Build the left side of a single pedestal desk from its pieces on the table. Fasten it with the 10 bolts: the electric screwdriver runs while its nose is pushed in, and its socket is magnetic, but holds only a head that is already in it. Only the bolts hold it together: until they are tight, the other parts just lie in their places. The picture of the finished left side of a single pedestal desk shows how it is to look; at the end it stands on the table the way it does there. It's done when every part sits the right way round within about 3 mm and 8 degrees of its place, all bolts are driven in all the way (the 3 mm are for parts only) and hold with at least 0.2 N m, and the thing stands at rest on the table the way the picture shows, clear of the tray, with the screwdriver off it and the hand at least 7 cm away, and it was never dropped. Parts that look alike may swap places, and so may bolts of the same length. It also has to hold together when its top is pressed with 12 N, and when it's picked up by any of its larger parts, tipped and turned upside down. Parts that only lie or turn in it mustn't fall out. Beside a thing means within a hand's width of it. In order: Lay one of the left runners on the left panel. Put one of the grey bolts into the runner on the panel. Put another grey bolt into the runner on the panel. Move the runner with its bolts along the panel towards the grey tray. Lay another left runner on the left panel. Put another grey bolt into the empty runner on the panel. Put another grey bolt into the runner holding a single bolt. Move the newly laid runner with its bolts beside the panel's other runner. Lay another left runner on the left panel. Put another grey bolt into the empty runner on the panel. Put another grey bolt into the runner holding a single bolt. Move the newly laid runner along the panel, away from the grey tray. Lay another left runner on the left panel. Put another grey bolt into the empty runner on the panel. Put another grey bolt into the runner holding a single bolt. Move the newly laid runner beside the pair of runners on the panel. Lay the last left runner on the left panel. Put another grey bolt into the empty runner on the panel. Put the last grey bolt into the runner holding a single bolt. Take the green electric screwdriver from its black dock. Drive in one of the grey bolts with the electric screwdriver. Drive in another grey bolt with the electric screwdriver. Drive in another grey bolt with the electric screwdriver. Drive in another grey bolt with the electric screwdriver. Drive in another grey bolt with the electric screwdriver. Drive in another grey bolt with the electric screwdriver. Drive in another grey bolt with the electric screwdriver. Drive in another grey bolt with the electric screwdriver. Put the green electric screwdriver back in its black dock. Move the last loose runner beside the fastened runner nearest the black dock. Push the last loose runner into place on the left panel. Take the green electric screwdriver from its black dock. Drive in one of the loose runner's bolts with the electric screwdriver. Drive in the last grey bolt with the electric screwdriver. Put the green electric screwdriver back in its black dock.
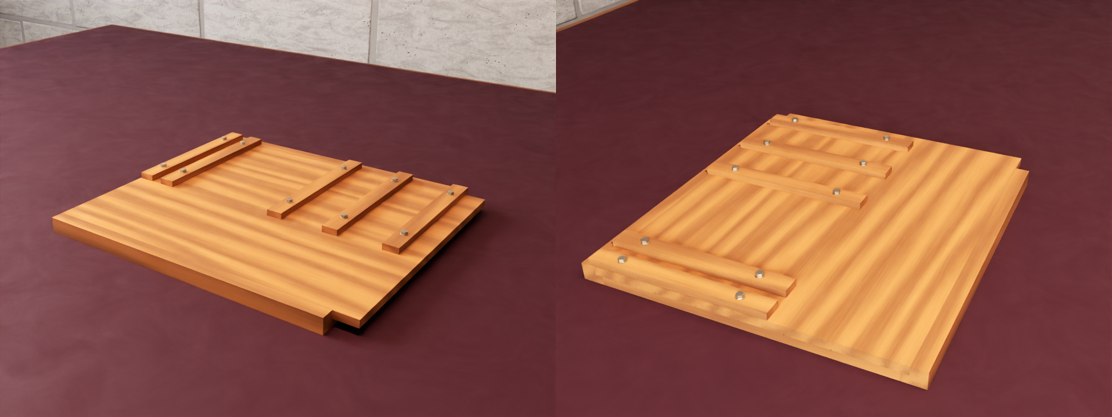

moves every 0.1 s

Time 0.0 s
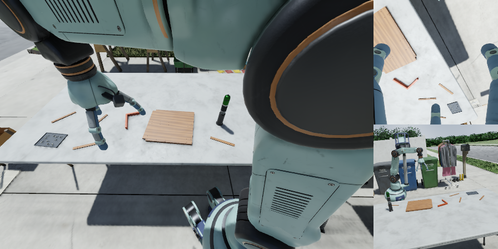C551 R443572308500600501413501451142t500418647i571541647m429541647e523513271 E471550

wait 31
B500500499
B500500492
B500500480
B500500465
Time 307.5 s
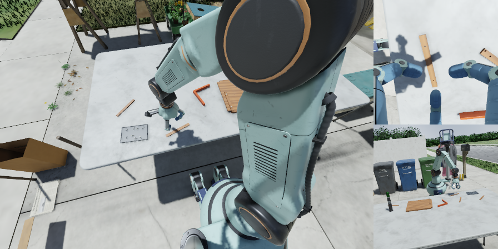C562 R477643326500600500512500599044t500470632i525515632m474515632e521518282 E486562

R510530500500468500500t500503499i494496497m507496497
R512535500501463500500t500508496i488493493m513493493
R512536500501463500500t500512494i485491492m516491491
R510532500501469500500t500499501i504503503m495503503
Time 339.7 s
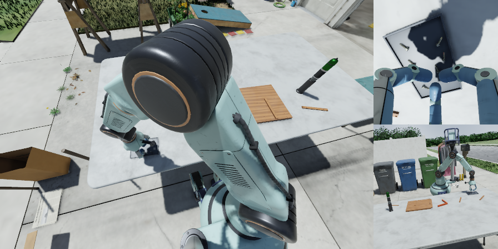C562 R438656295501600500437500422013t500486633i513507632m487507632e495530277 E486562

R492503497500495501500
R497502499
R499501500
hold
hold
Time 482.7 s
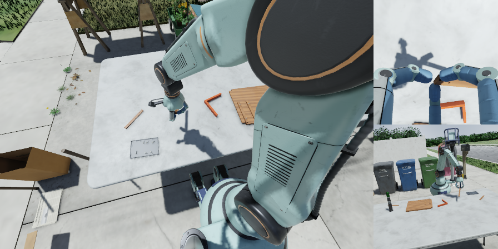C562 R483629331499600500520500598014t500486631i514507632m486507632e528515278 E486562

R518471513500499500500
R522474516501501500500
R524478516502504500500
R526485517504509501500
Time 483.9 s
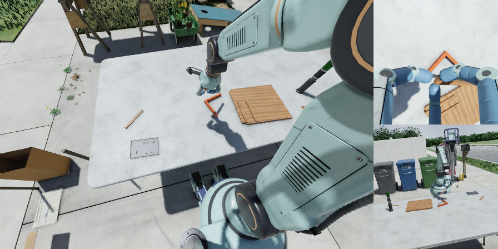C562 R521617357494596528576486564014t500486631i514507632m486507632e541509270 E486562

R532500521508519506500
R531500521508519507500
R531500522508519509500
R532501522508519509500
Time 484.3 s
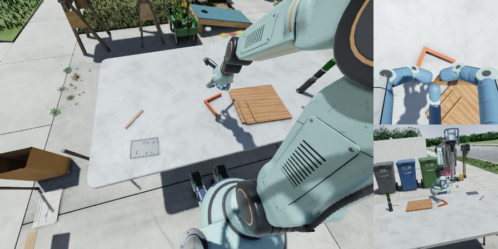C562 R535617367492591540592491538014t500486631i514507632m486506632e543509271 E486562

R532501522507518509500
R531500522507518510500
R532500521508518511500
R531500520508517511500
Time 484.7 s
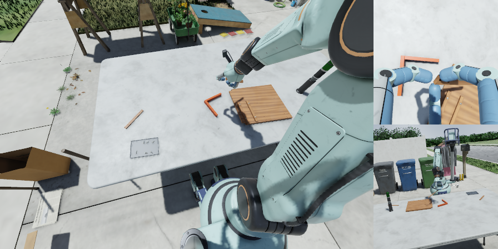C562 R549617377491585552599504511014t500486631i514507632m486506632e546511275 E486562

R531500520507517512500
R531500522507517513500
R531500522508516513500
R532500522508516514500
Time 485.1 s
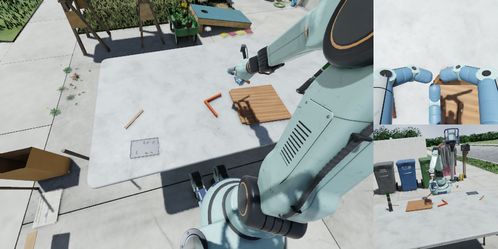C562 R563618386489577563596524487014t500486631i514507632m486506632e550514282 E486562

R532500522507515514500
R532499522507515515500
R532499521507515516500
R532500522507514516500
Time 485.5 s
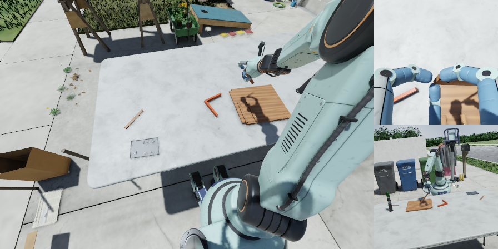C562 R577618396488568573582548470014t500486631i514507632m486506632e557518289 E486562

R532500522507513516500
R531500522507512516500
R531500521507512517500
R532500521507512518500
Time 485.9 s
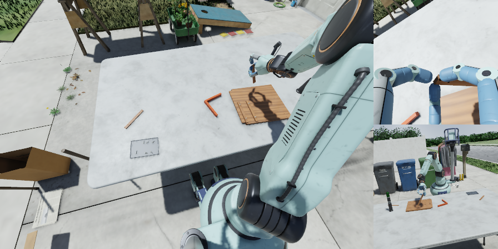C562 R591618406486557581560570461014t500486631i514507632m486506632e565525297 E486562

R532500521507511518500
R532500522506511519500
R532500521506510519500
R531501521507509518500
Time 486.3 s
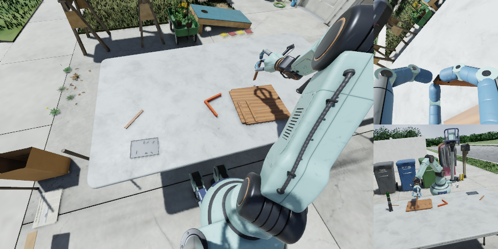C562 R605617416485545588531587461014t500486631i514507632m486506632e575534304 E486562

R531501521507509519500
R527505515505508517500
R522510506504505513500
R515516493503503508500
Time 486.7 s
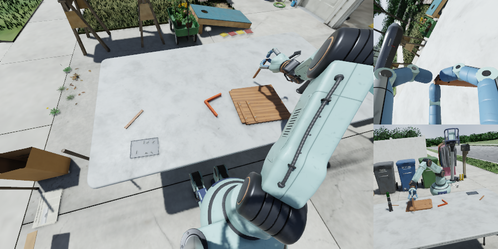C562 R616620421484535592506594465014t500486631i514507632m486506632e583544309 E486562

R509521481
R505516472
R505508466
R506503464
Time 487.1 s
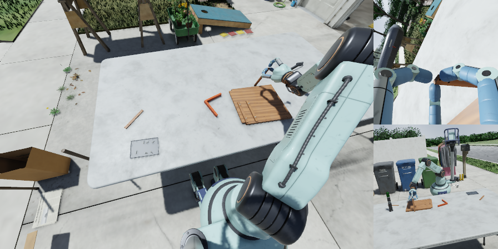C562 R619626408485534593505594466014t500486631i514507632m486506632e586543307 E486562

R507501463500500500500
R507503463
R506506463499500500500
R505511464497499500500
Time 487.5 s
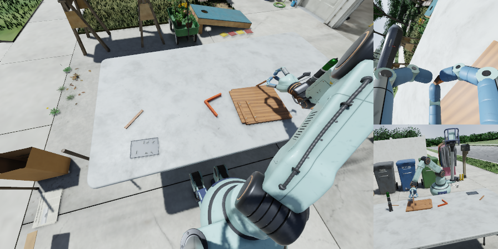C562 R622628391486535593505594465014t500486631i514507632m486506632e588538301 E486562

R505515467496499499500
R505520469496500499500
R505523472497500500500
R504527475496499500500
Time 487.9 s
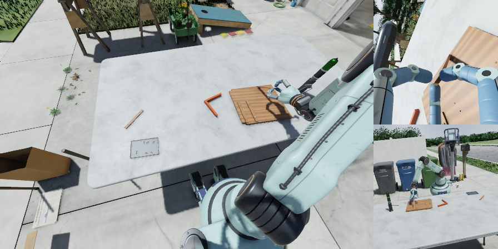C562 R624637378486540591506592461014t500486631i514507632m486506632e593539298 E486562

R504530478496500499500
R503531481496500499500
R503533484496500500500
R502530488496500500500
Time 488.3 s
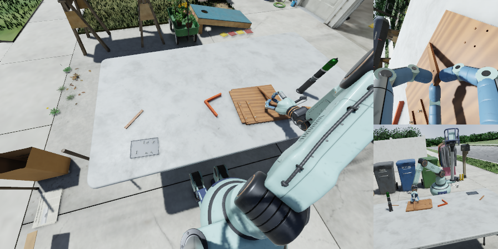C562 R625651370486545588506589455014t500486631i514507632m486506632e599545299 E486562

R501523493497500499500
R500514497
hold
hold
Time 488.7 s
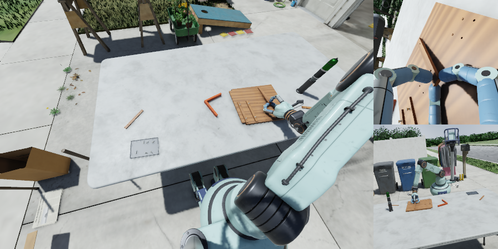C562 R625656368486547587507588454013t500486631i514506631m486506632e601548300 E486562

R500500500
hold
hold
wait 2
Rt500501500
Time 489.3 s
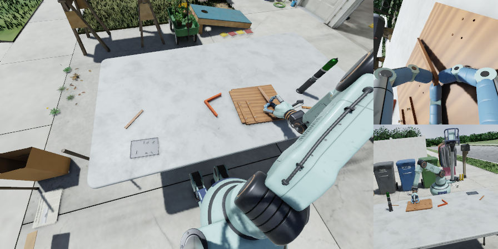C562 R625656368486547587507588454011t500486631i512506631m489506631e601548300 E486562

Ri499500500
Rt500499500i501500500m499500500
Rt500497500i503501500m497501500
hold
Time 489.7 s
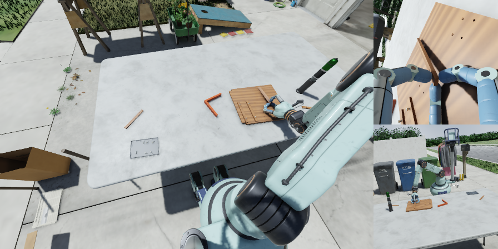C562 R625656368486547587507588454014t500484631i513506631m487506631e601548300 E486562

hold
hold
Rt500495500i506505501m493505501
Rt500494501i508506502m492506502
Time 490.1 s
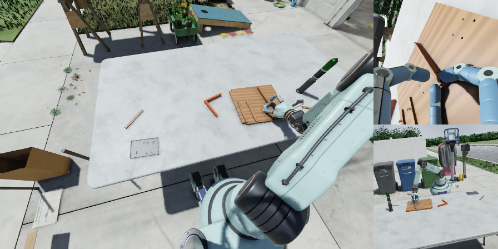C562 R625656369486547587507588454021t500481631i516508631m484508631e601548300 E486562

Ri508506502m492506502
Ri507506503m493506503
Ri505506502m495506502
hold
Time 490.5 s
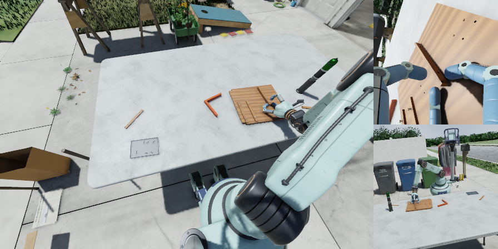C562 R625655369486547587507588454031t500477632i521511632m479511632e601548300 E486562

R500501499i503505502m497505502
R500499497i502505502
R501493496499499498500
R501486495498497494500t500498500i502504501m498504501
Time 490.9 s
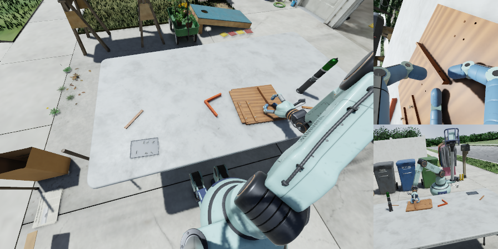C562 R625653367486548586510587453036t500477632i523515634m476515634e600546299 E486562

R501484498495492486500i500499499m501500499
R501487503492486477500i498497499m502498499
R501489507490481471500m502497499
R501491508488478470500t500498500i500499499m500499499
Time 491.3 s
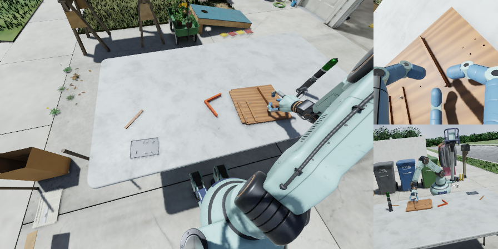C562 R626648368487563576551570450035t500475632i522513633m478514633e594538296 E486562

R501491509488477471500
R501491509488476473500m499500500
R500491509488474475500
R500491508487473476500t500498500i501501500m499500500
